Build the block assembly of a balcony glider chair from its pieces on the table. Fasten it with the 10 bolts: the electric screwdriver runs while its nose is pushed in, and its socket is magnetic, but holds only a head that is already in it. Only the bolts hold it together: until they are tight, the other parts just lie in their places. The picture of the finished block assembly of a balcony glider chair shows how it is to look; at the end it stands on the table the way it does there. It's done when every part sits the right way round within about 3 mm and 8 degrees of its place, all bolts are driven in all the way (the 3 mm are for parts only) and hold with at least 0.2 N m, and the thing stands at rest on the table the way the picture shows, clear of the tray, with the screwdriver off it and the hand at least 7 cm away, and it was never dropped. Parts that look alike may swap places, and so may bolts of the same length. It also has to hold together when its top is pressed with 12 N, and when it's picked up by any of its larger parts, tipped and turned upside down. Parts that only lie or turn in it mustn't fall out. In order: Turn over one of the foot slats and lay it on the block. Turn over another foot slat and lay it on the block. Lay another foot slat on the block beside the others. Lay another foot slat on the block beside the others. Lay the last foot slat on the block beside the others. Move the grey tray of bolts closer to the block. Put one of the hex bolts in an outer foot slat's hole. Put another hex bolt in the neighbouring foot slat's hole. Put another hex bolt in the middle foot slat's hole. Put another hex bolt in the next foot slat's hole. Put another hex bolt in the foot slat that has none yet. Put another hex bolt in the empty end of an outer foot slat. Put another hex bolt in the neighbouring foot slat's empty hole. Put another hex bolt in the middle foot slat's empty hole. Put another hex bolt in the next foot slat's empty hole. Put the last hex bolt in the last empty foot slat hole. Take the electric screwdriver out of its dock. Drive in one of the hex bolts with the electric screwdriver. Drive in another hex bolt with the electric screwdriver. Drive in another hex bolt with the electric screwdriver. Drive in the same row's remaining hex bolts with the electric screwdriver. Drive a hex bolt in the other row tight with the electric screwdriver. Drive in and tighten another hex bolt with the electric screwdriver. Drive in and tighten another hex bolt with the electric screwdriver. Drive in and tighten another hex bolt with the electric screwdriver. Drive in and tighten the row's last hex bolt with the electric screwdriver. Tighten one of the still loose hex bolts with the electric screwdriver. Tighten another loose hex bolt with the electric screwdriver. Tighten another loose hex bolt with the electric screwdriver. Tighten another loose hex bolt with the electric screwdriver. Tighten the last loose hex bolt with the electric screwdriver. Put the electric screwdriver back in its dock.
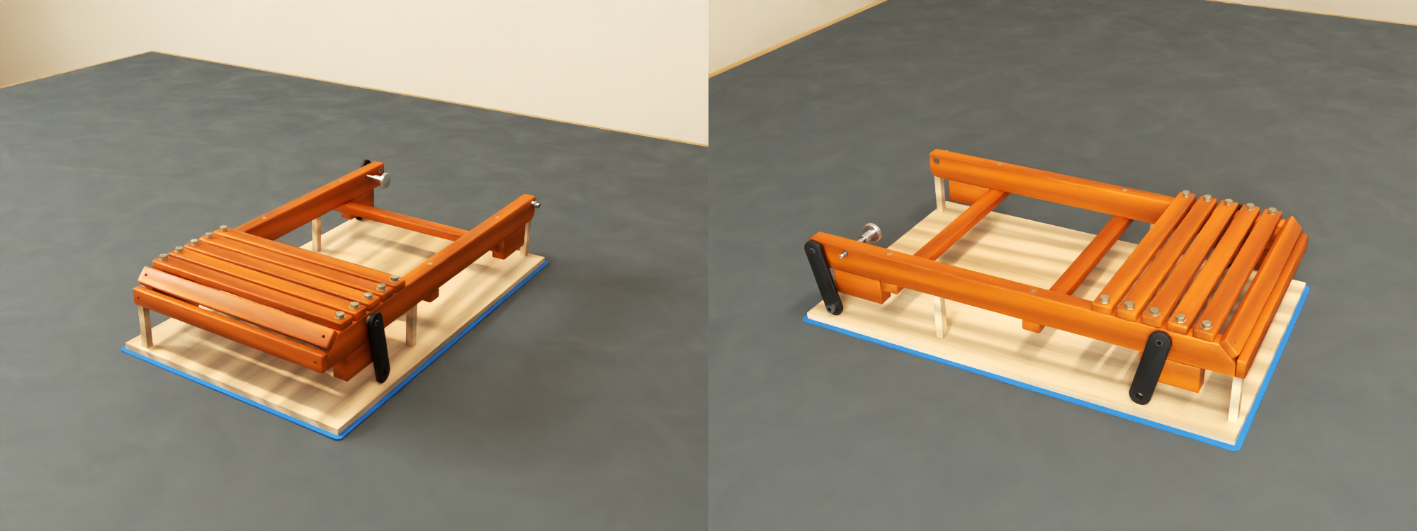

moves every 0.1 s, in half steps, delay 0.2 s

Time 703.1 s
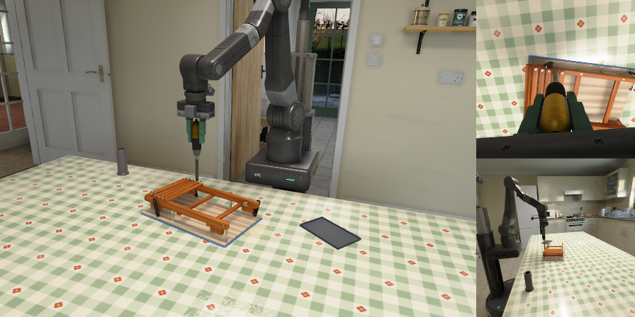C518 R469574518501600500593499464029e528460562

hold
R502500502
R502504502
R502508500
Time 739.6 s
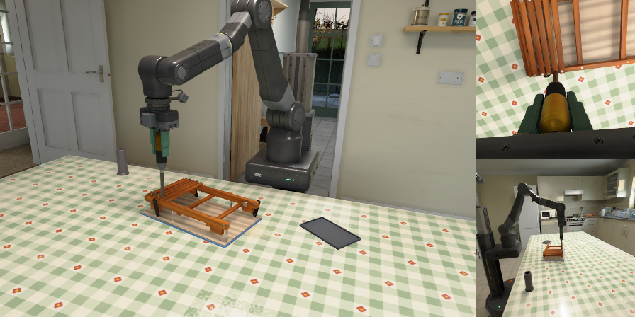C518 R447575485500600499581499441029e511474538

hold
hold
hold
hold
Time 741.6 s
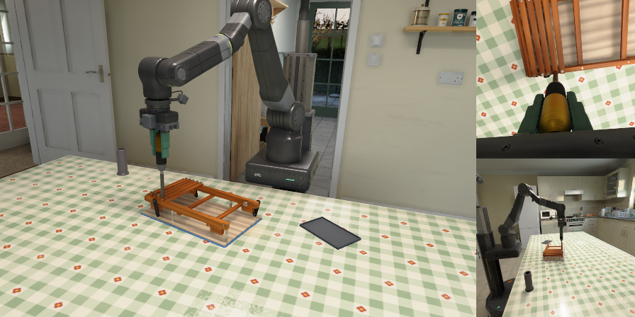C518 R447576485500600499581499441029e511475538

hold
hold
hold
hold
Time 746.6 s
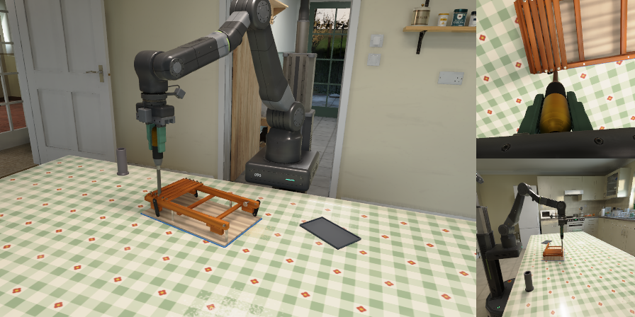C518 R444572485501600499578499438029e510474539

R497498510500532500500
R499500510500530500500
R499500506500520500500
R500500502500510500500
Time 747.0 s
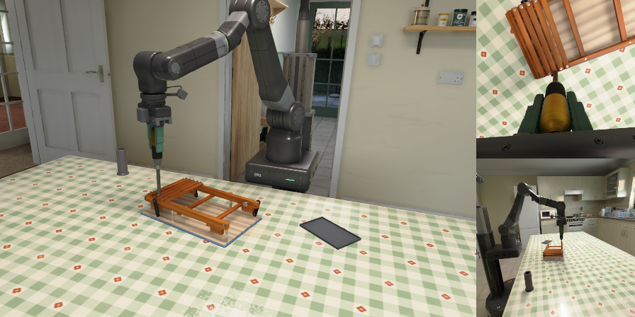C518 R443572487501600500561499421029e510474540

hold
R502498502500502502500
hold
hold
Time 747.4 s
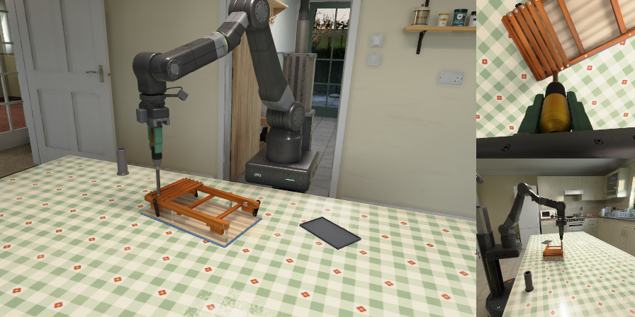C518 R443573488500600500557499418029e509474539

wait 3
R502502500
R500504500
R502504502
hold
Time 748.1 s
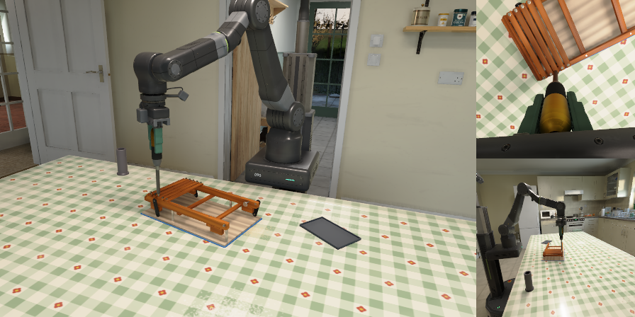C518 R443574488500600499557500418029e509475539

R504498500
hold
R504498500
R504498500
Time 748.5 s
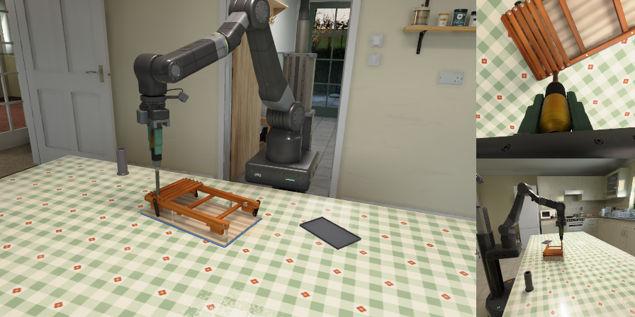C518 R443574488500600499557500418029e509475539

R504498500
R504500500
hold
R502500502
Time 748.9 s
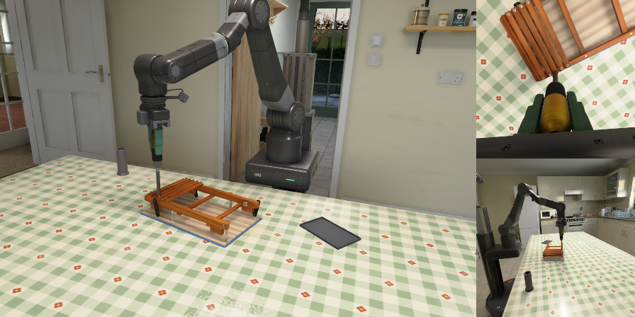C518 R443574487500600499557499418029e509475539

hold
hold
hold
hold
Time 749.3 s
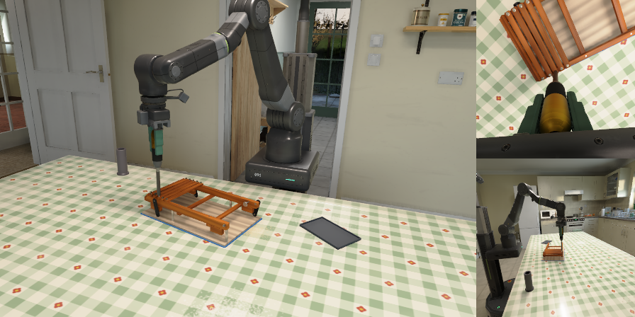C518 R443574487500600499557499418029e509475539

hold
R502502500
R502506500
R502508500
R504510500
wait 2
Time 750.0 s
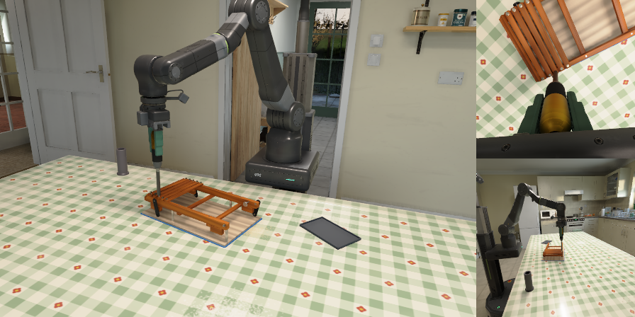C518 R443575487500600500557500418029e509475539

R502506502
hold
hold
hold
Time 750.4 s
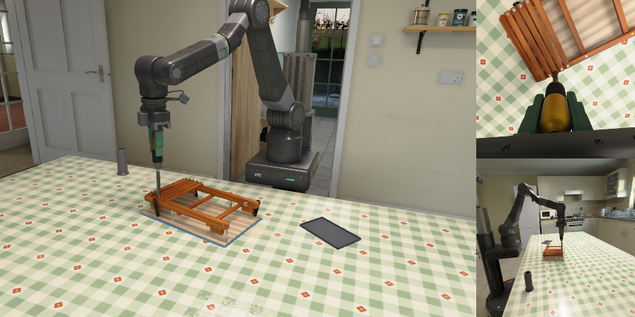C518 R443575487500600500557500418029e509475539

hold
hold
hold
hold
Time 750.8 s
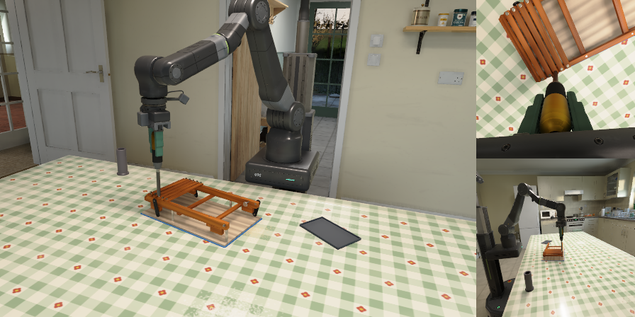C518 R443575487500600499557500418029e509475539

hold
hold
hold
hold
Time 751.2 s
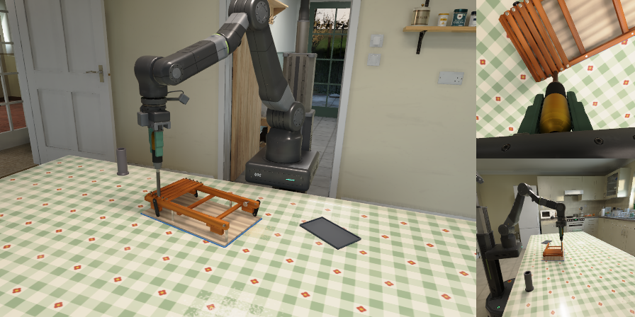C518 R443575487500600499557500418029e509475539

hold
hold
hold
R502508500
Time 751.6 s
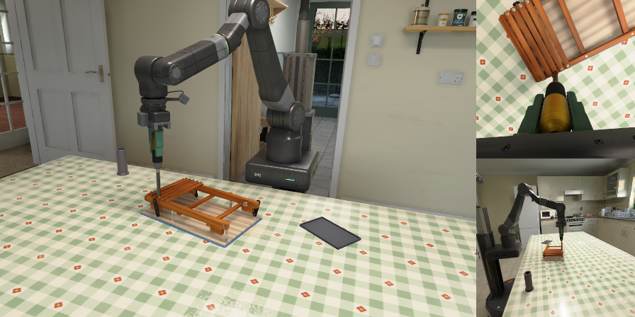C518 R443575487500600499557500418029e509475539

R502510500
hold
hold
hold
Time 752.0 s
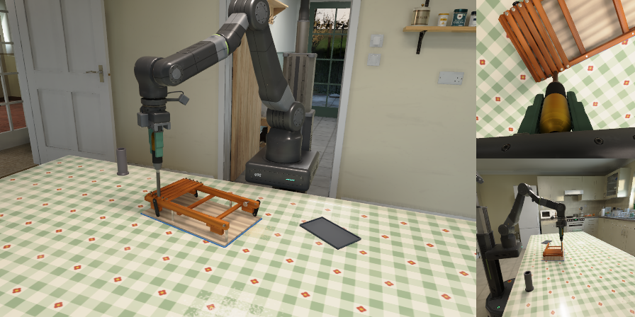C518 R443576487500600500557500418029e509475538

hold
hold
hold
hold
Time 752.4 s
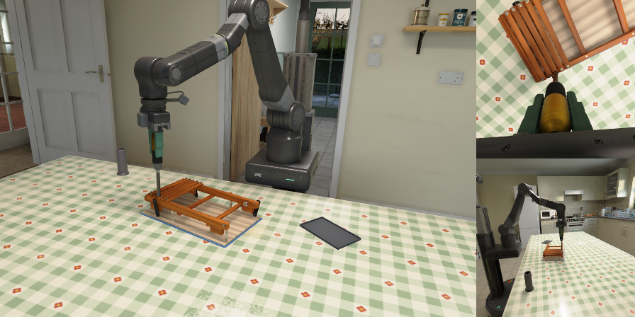C518 R443576487500600500557500418029e509475538

hold
hold
hold
hold
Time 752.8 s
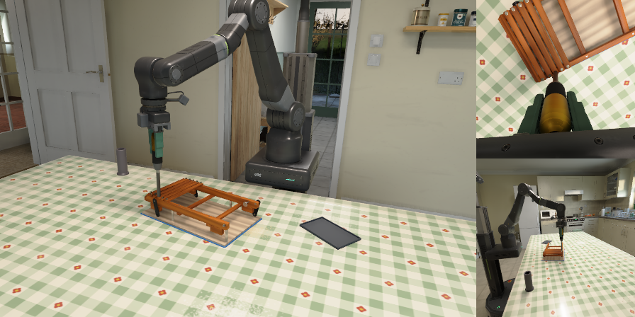C518 R443576487500600500557500418029e509475538

hold
hold
hold
hold
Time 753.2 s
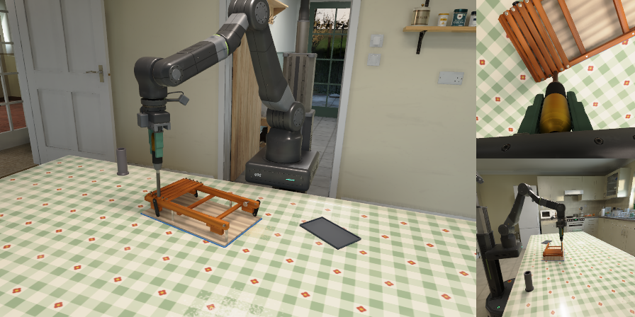C518 R443576487500600500557500418029e509475538

hold
hold
hold
hold
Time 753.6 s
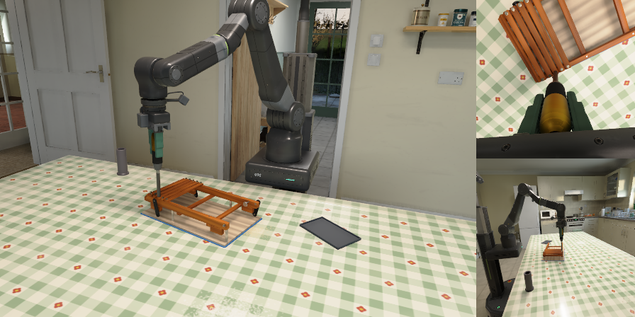C518 R443576487500600500557500418029e509475538

hold
hold
hold
hold
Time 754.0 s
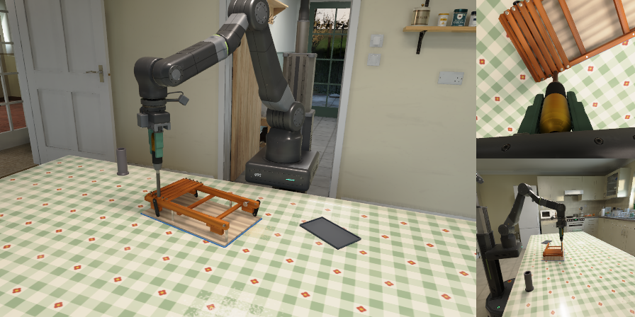C518 R443576487500600500557500418029e509475538

hold
R502496500
R502488500
R502480502
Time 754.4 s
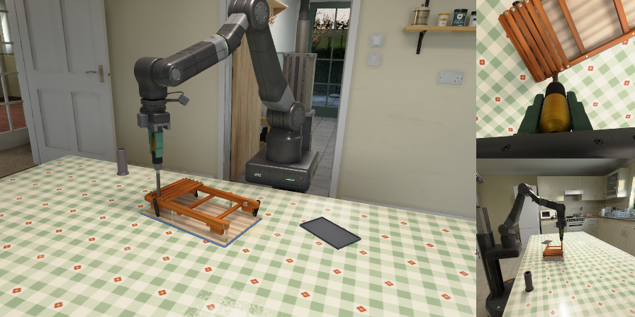C518 R443576487500600500557500418029e509475538

R498470504
R491474505
R487488505
R492496503
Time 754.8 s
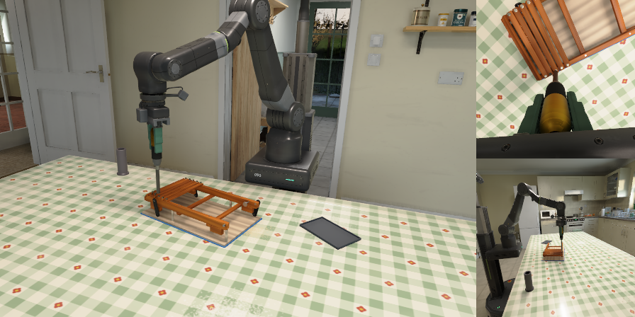C518 R442572488500600499557500418029e509474540

R498498502
hold
hold
hold
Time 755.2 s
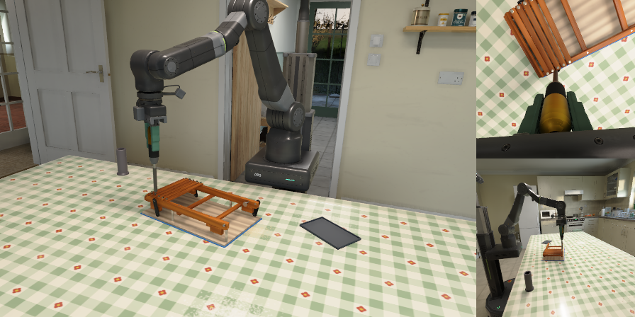C518 R441572488500600499557500418029e509475539

hold
hold
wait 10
R502498504500496500500
R501498506500490500500
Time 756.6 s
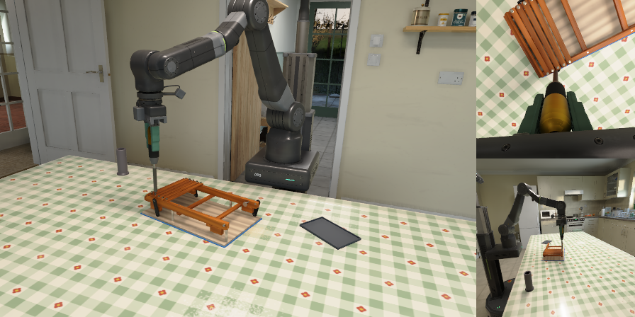C518 R441572488500600500557500418029e509475539

R499498506500482500500
R499500508500474500500
R499502508500476500500
R502504504500484500500
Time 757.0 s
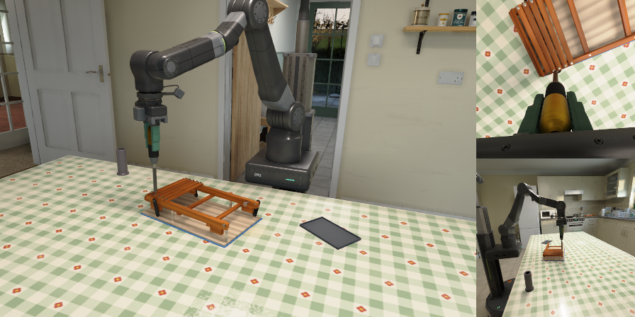C518 R440572489500600500567500426029e508475540

hold
hold
R502498502
hold
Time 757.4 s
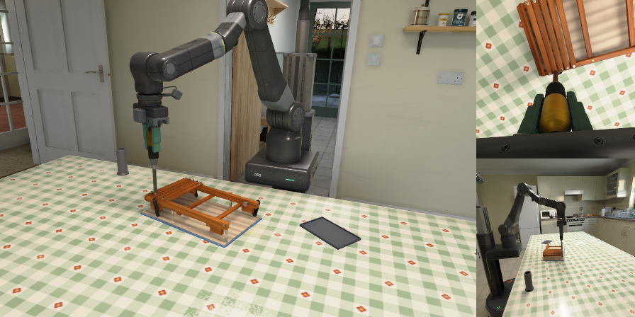C518 R440573489500600500572499431029e508475540

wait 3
R504498500
R502502498
R502504498
hold
R502498502
hold
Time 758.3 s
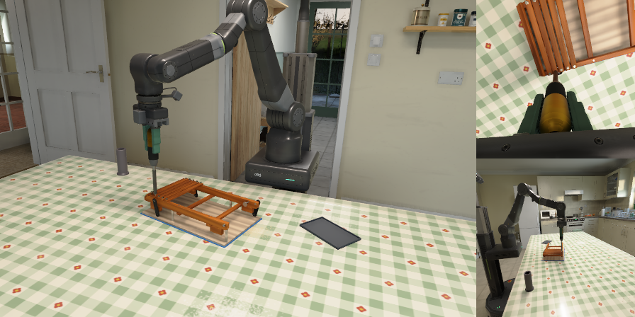C518 R440574489500600500572500431029e508475539

R502496502498500500500
R502496502
R500496502
R500498502
